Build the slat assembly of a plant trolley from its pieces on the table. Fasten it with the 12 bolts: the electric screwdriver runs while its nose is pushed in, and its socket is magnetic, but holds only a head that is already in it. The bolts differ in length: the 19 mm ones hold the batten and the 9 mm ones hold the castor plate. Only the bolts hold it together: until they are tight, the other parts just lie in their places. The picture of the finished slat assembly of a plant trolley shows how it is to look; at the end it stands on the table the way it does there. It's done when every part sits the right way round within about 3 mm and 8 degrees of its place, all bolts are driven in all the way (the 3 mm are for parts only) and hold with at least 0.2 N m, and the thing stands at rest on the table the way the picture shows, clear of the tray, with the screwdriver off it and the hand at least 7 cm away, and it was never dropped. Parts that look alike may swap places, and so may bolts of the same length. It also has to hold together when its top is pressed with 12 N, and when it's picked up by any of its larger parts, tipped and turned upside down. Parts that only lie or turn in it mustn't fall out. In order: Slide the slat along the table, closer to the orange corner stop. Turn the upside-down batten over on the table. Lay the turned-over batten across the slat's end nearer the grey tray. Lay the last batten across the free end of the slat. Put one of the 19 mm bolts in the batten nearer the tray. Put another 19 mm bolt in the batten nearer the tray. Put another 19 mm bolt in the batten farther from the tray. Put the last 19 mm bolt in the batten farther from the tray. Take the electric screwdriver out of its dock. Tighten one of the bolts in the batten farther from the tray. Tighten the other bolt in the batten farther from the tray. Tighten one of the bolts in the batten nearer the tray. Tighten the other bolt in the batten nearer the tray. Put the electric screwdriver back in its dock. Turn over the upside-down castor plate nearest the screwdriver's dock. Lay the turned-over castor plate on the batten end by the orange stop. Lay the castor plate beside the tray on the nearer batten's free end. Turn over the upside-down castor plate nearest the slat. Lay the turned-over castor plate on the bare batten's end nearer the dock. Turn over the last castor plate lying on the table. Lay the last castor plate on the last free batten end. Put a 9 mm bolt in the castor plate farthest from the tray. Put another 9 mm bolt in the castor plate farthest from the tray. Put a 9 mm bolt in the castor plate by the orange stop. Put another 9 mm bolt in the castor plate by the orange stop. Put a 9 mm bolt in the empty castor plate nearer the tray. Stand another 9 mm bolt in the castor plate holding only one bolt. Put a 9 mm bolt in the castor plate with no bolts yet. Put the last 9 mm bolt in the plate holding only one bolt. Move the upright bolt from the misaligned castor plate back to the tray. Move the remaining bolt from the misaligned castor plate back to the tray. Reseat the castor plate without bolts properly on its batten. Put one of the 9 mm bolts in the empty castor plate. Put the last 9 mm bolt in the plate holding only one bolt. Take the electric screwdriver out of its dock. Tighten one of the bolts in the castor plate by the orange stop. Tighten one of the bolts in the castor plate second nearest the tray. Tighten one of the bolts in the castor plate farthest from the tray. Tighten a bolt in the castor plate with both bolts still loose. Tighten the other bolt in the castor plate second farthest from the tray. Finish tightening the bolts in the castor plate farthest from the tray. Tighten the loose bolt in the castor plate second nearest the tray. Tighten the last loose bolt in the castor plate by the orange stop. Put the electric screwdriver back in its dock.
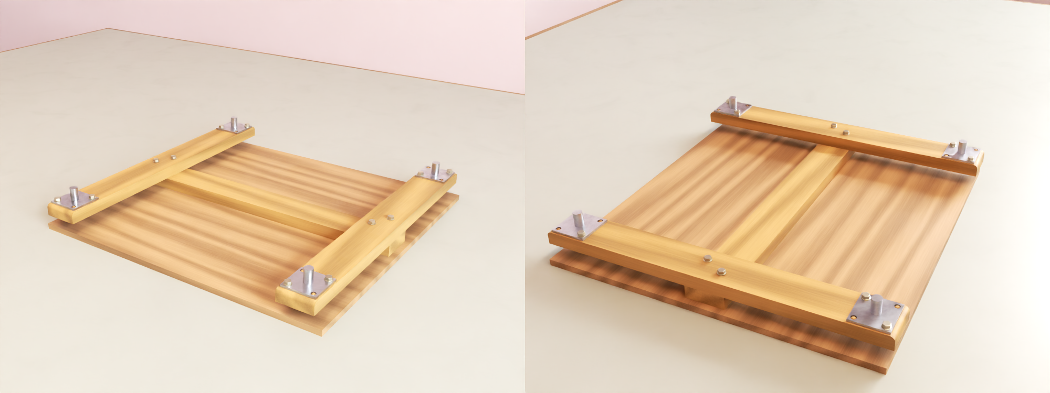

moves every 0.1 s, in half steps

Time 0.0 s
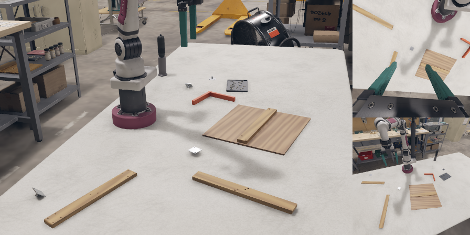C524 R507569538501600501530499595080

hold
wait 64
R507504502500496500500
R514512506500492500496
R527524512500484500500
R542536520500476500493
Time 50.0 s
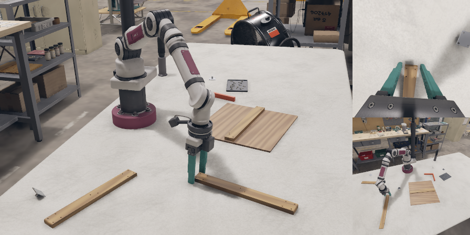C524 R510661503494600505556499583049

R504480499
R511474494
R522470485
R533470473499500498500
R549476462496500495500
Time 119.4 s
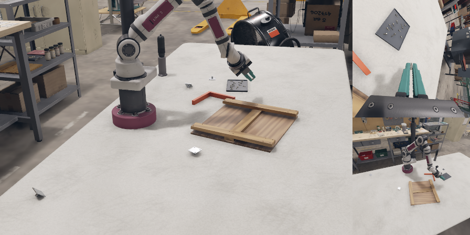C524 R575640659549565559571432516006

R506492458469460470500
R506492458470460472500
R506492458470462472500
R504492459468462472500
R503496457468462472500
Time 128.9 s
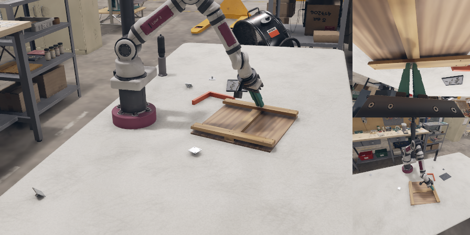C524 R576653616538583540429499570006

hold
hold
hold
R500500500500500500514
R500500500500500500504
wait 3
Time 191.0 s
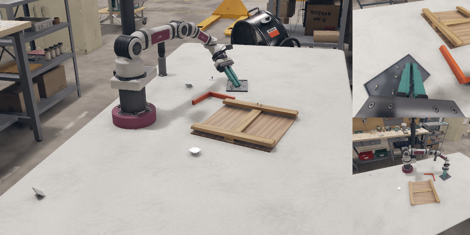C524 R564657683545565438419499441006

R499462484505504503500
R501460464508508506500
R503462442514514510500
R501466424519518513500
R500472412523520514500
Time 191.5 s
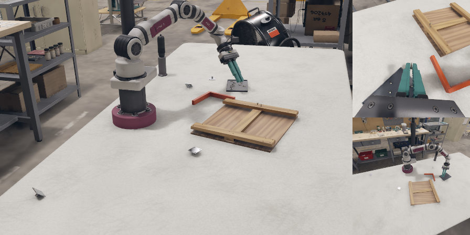C524 R565647670534575443414500449006

R500476408524520516500
R497480404526522515500
R492482402525522513500
R490484402527522512500
R491486406527522512500
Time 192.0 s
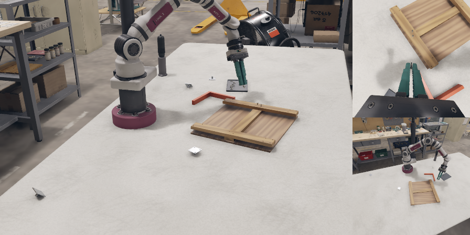C524 R564642645515590460406500466006

R490488409526522511500
R488490409528522508500
R486490408530522507500
R483492407529522506500
R481492407529522506500
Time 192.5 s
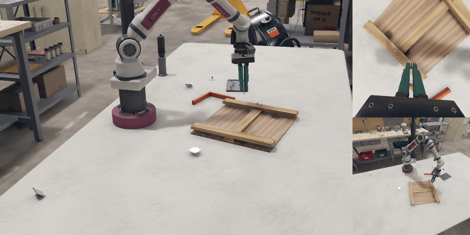C524 R560640620503599484401500486006

R480492410528522504500
R478492410528522504500
R474494412528522502500
R472496412530522501500
R474498410531522499500
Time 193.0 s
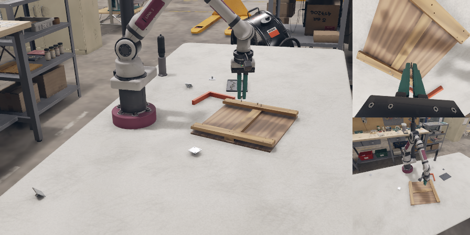C524 R555638597501599513400500506006

R472502410530522497500
R469504413530522497500
R465506417530522495500
R463508415529522493500
R465510421529522493500
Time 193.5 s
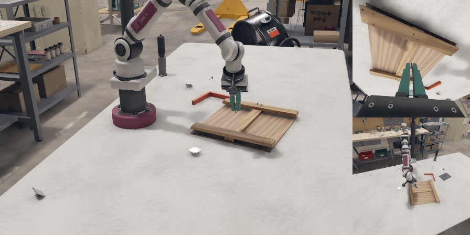C524 R546639573511591540404500527006

R468514431527520493500
R474516445521516493500
R482514464513512496500
R490508480506506498500
R496504493502502499500
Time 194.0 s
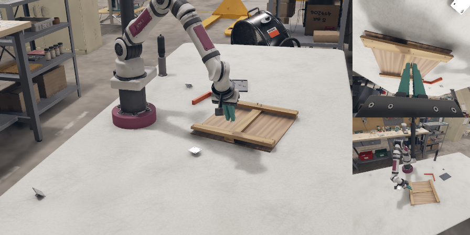C524 R541642562520583551407500537006

hold
R500500500
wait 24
R500504500
R498508501
R497514503
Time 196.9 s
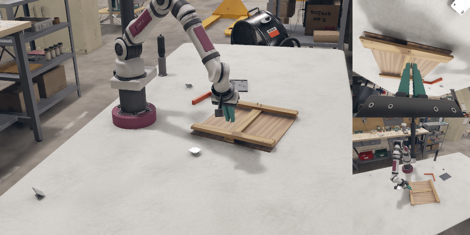C524 R541643562520583551407500537006

R497520503499500498500
R497524503
R496526501499500498500
R496522501
R498514501
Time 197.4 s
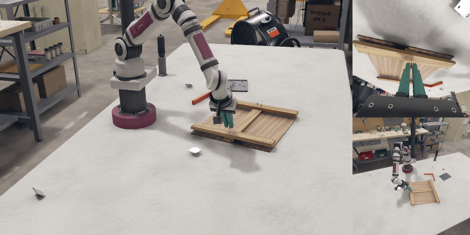C524 R540649563521583551407501537006

R500508500
R500506500
R500506500
R500506500
hold
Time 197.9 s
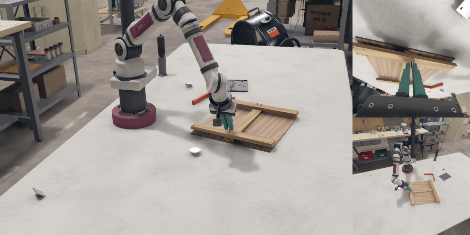C524 R540651563521583551407501537006

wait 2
R501500502
R500500500
R499500498
hold
R501502497
hold
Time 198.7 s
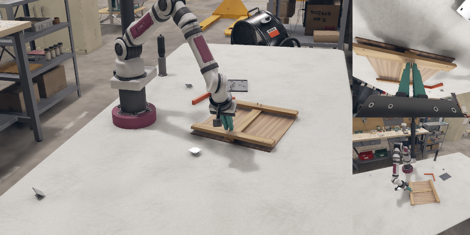C524 R540651563521583551407501537006

R500502500
hold
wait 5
R500502500
R500506500
R500508500
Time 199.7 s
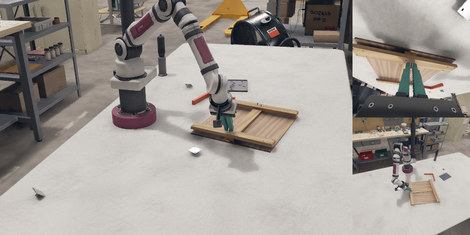C524 R540652563521583551407501537006

R500506500
hold
hold
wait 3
R500500500500500500514
R500500500500500500504
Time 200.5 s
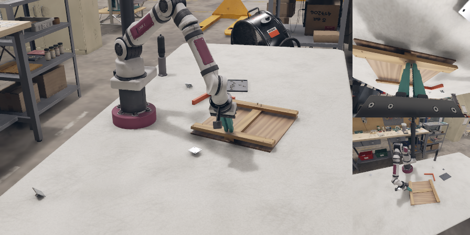C524 R540653563521583551407501537010

hold
hold
hold
hold
hold
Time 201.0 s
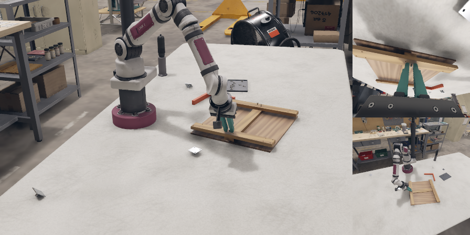C524 R540653563521583551407501537010

hold
hold
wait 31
R498498501
R497494499
R499486496
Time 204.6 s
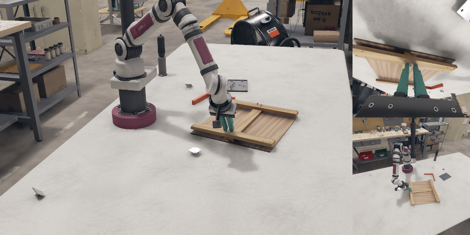C524 R540652563521583551407501537010

R500478492
R501470497498500501505
R505464509
R513466529496502501507
R525474553493504504500
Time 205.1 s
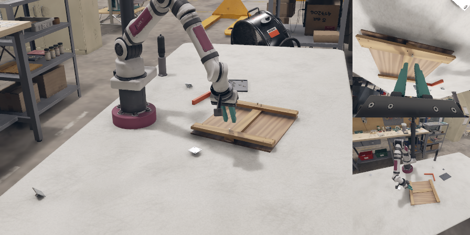C524 R542644566521585548408502538017

R534484573492504507505
R538490587492504507500
R541494590491504505506
R540496592491504505500
R538498593489504506505
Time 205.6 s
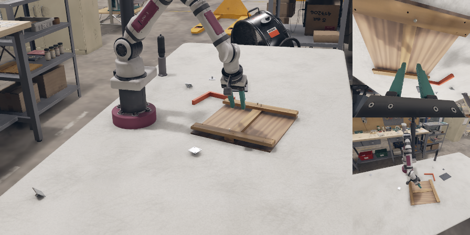C524 R552642590518590539409500542033

R535498592491506505500
R532500595492506507504
R531502597492504507500
R529502598491504505500
R524504597491504505500
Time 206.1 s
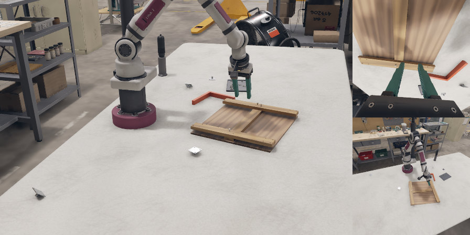C524 R559642615514595529411499546037

R522506598491504505500
R521506598493504504500
R517508600493504504504
R513510601491504505500
R508510600492504507500
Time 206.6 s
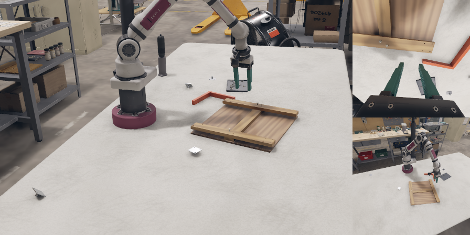C524 R563644641510598519413499549041

R505510601494504506500
R505512601493504504500
R502514600491504505500
R500516601491504505503
R498518599493504504500
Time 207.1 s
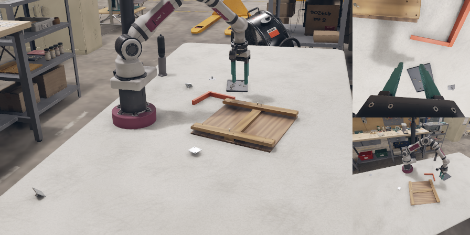C524 R563647668505599510415499553044

R495518598493504504494
R491518599493504504500
R490518593494504506500
R487518586494504506500
R491518570495504504500
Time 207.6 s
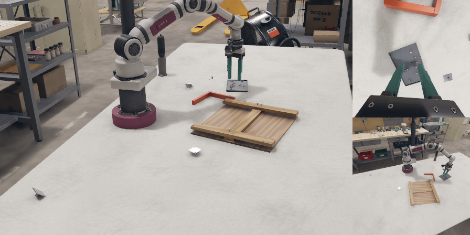C524 R560652692500600502417499556038

R493514550496502501500
R496508528
R500504513
hold
hold
hold
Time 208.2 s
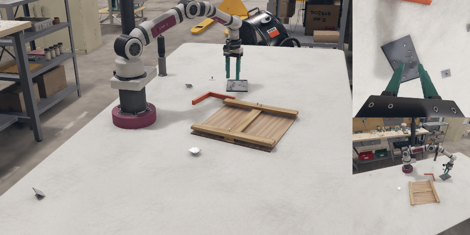C524 R559653697500600501417499556038

hold
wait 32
R500500500500500500496
R502502499
R504506499500502500488
R503512497
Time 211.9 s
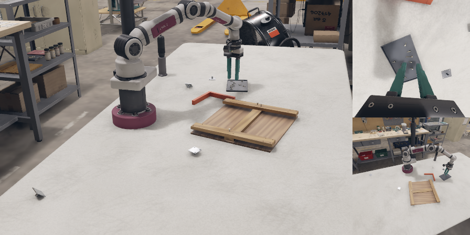C524 R559654697500600501418499557023

R501516497500500500495
R501518497500500500500
R503518497
R502516499
R502514499
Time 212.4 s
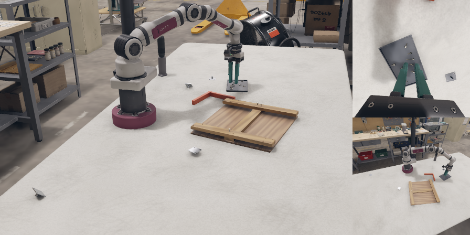C524 R560658697499600501418499557018

R502510499
R500508500
R500506500
hold
hold
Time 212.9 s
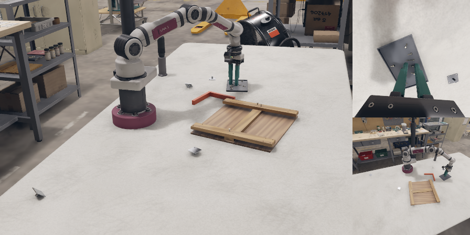C524 R560660697500600501418499557018

hold
hold
hold
hold
R500500500500500500491
hold
hold
hold
R500500500500500500497
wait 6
R500496500
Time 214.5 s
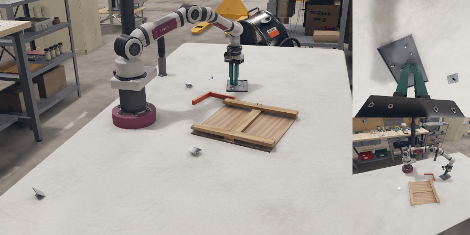C524 R560660697500600501418499557011

R501492497
R504490492
R511490482
R519492473
R521496468
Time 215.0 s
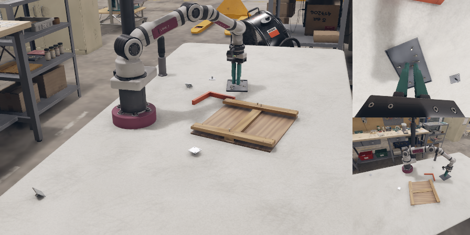C524 R563658692500600501418499557011

R521500468
R518504471
R513506481
R508508491
R503508497
